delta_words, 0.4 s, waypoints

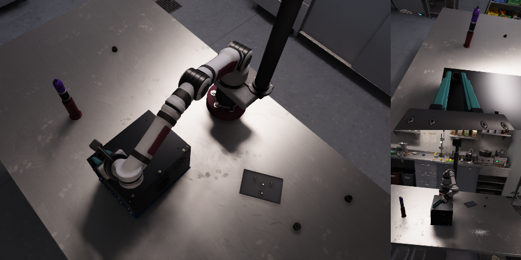R -256 882 386, -52 70 49, 67 -1 74, 23. Camera 1078, 4 88 48, 100 -4 0

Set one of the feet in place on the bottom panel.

R down 1 tipaway 0 open 15
